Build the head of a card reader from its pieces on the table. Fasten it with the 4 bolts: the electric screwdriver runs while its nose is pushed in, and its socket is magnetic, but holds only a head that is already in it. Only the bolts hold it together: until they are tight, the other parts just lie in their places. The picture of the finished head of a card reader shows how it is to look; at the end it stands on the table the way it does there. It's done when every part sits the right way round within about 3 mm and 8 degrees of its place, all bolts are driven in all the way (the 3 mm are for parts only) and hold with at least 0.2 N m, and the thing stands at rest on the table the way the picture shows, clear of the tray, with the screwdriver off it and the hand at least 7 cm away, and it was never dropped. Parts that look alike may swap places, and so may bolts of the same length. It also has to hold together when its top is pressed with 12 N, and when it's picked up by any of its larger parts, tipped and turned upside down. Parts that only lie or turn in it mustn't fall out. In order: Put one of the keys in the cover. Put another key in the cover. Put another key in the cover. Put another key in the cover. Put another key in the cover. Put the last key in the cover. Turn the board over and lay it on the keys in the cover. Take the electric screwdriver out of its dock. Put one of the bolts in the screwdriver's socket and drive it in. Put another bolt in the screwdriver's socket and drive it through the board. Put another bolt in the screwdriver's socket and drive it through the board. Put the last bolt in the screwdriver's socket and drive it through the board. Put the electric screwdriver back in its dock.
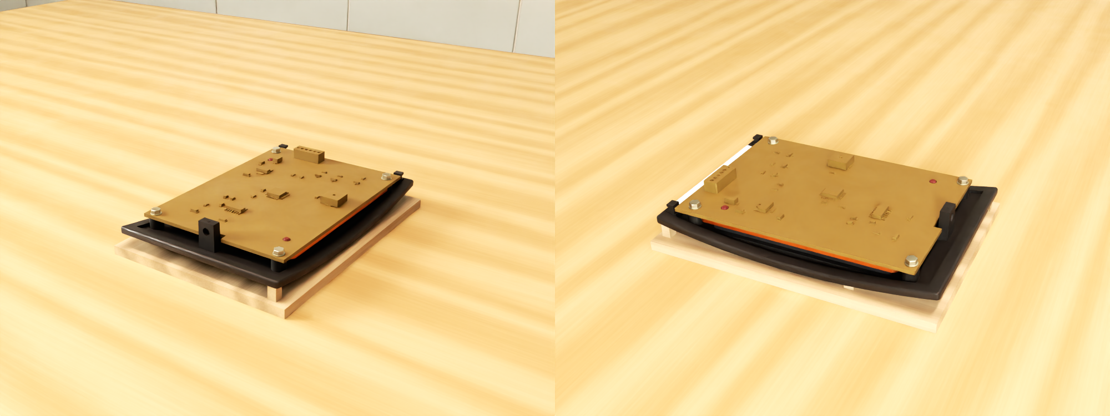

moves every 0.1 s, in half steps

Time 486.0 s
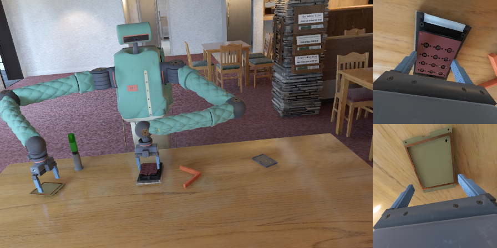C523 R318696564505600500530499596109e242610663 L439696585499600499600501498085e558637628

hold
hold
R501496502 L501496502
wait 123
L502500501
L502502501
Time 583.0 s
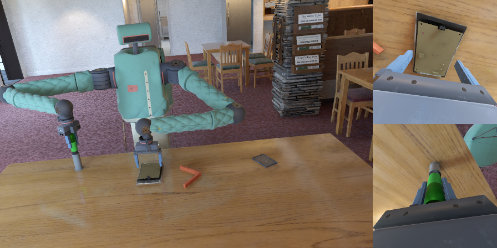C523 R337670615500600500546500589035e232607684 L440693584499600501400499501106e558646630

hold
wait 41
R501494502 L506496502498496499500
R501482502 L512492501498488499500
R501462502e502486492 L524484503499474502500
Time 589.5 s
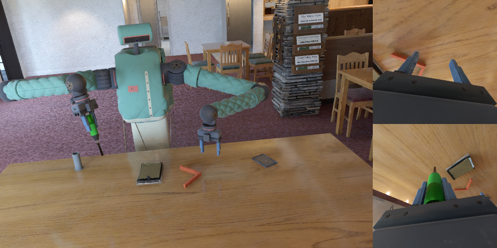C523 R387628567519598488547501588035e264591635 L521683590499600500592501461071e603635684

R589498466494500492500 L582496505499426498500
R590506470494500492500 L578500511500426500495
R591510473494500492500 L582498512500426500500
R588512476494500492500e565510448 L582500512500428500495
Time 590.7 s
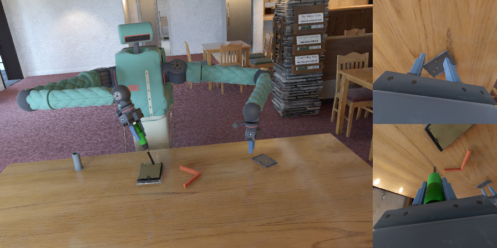C523 R440642562533592479547503588035e300597608 L572687595500600499537501593046e614620715

R509506513499500498500 L575512514500426500500
L571516513500426500495
R498496501 L569520514498426499500
R498494501 L563524514499428498495
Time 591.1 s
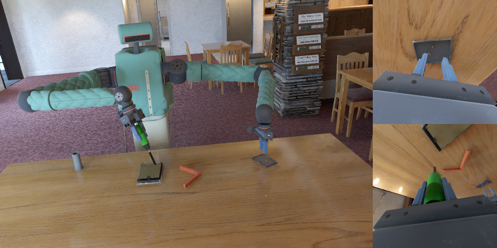C523 R441643563534592479547503588035e300598608 L590692597500600499476501597031e615617721

L561532514501428498500
L550532513500436500495
L535524510500454500500
L519512506498472499495
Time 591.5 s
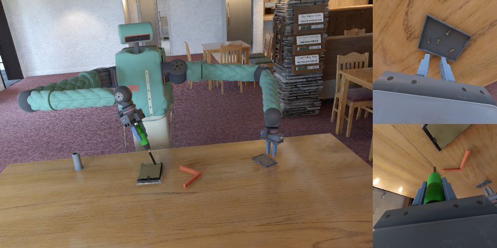C523 R441643563533592479547503588035e300598608 L600698599500600500439500579021e615616724

L508504502
L501498502501498498495
hold
L498496501500500500495
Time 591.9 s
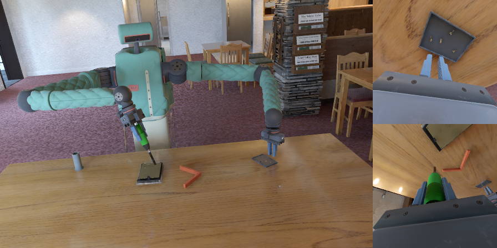C523 R441643563534592479547503588035e300598608 L601699599500600500436500577011e615616724

hold
hold
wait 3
L498496501500500500503
hold
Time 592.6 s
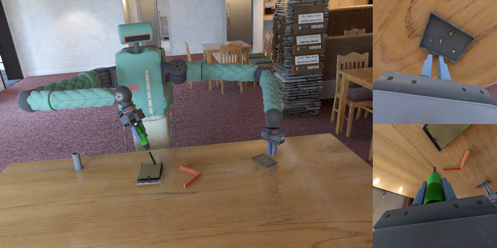C523 R441643563534592479547503588035e300598608 L601699599500600500436500577014e615616724

L499496502500500500495
hold
hold
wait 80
L494496500498498499500
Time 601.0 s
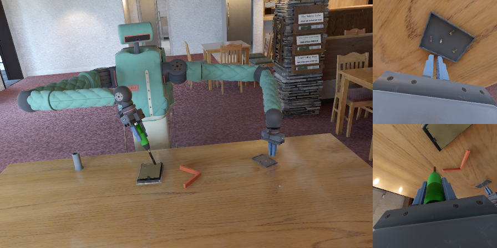C523 R441643563533592479547503588035e300598608 L601699599500600500436500577009e615616724

L487498496498494499500
L478502491500488500500
L467506484500484500500
L466508482500484500500
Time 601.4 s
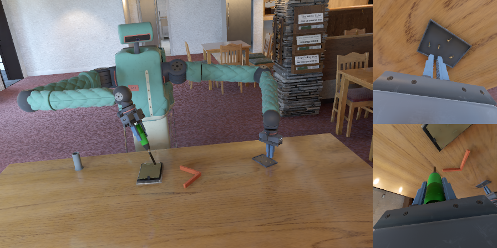C523 R441643563533592479547503588035e300598608 L597700597500600500431500572009e615619721

L474506488500488500500
L487504496500494500500
hold
hold
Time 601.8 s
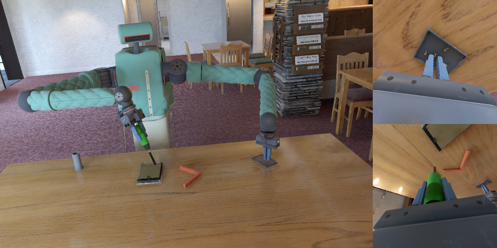C523 R441643563534592479547503588035e300598608 L594702595500600500427500568009e614621719

hold
hold
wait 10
L499498502
L499502502
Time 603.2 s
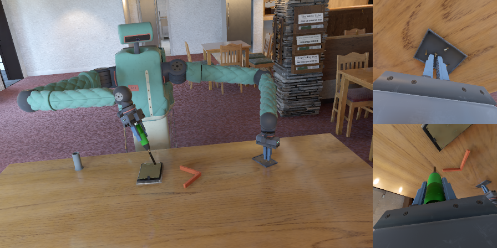C523 R441643563534592479547503588035e300598608 L594702595500600500427500568009e614621719

L499504502
L499504504
L499504504e498506485
Re510502495 L499502504
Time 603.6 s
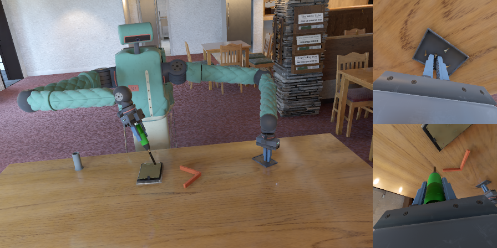C523 R441644563533592479547503588035e300598608 L594704595500600500427500568008e614621719

L499498502e498510487
Re509500497
hold
hold
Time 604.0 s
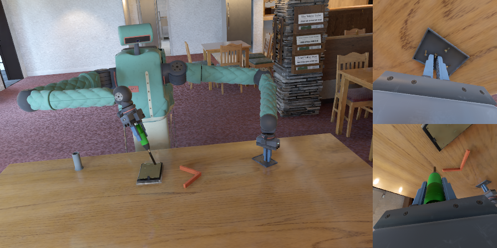C523 R441643563534592479547503588035e300598608 L594704596500600500427500568008e614621719

L498498501500498500497
hold
hold
L499496502500500500505
hold
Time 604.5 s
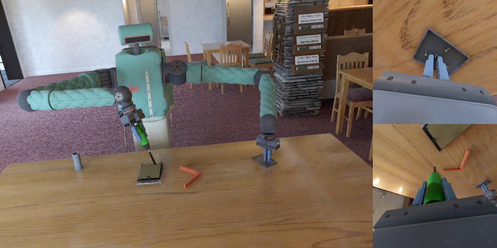C523 R441643563534592479547503588035e300598608 L594704596500600500426500567008e614621719

hold
L498496501498500499497
hold
hold
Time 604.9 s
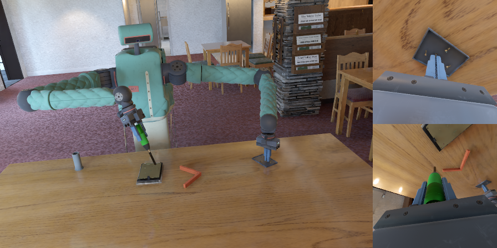C523 R441643563533592479547503588035e300598608 L594704595500600499426500567002e614621719

hold
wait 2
L499498502500500500505
hold
hold
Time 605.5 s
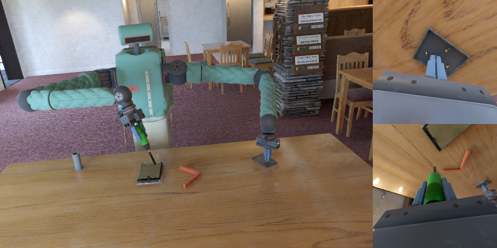C523 R441643563534592479547503588035e300598608 L594704595500600499426500567001e614621719

hold
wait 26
L498494501
L496486501500502500500
L486474498501506502500
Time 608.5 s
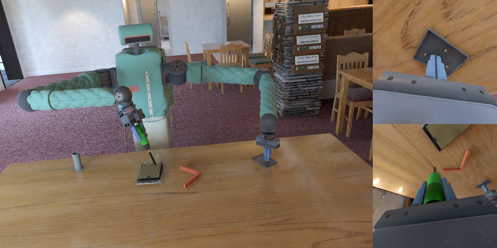C523 R441643563533592479547503588035e300598608 L594703595500600500427500568002e614621719

L467462490505510506500
L445458482505518510500
L424458473508526515500
L412466468509528517500
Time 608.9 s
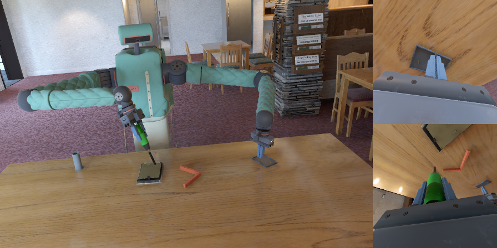C523 R441643563534592479547503588035e300598608 L581695591491599505438491578002e613624713

L404472463509530519500
L401478462506530521500
L401482462506530523500
L400484464504530522500e468540419
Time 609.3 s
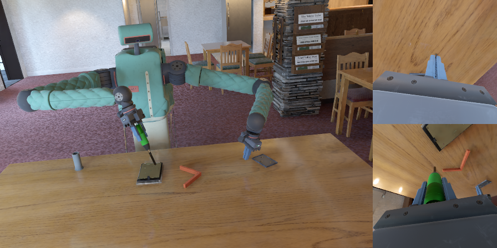C523 R441643563533592479547503588035e300598608 L560691582478597514460478589002e609632699

L404486465504530522500
L402486465501530523500
L400490464501528523500
L397488461501528525500
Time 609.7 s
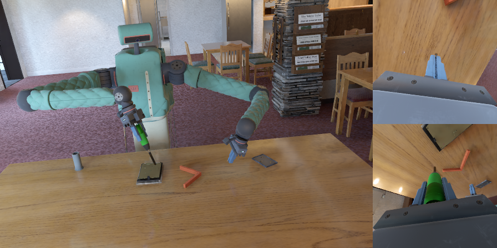C523 R441643563533592479547503588035e300597608 L539690574466591522485472595002e602640684

L397486461499528525500e450538416
L401486462499526525500
L399488462498526527500
L401490462496526528500
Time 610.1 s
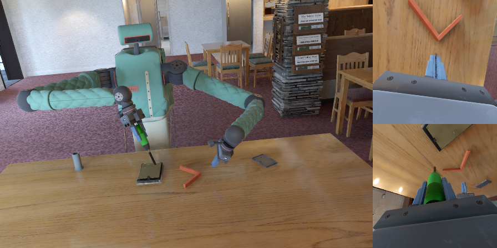C523 R441643563534592479547503588035e300597608 L517688565454584529510472596002e592647669

L402490465494526527500
L400490466494524527500
L398490465496524528500e430536427
L398492464494522527500
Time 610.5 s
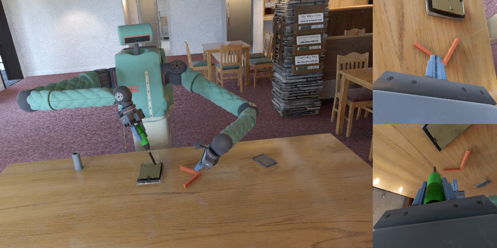C523 R441643563533592479547503588035e301597608 L496686557443574536532480593002e580654656

L399492462491522529500
L398494464491522529500
L399494466491520529500
L407494475492516527500
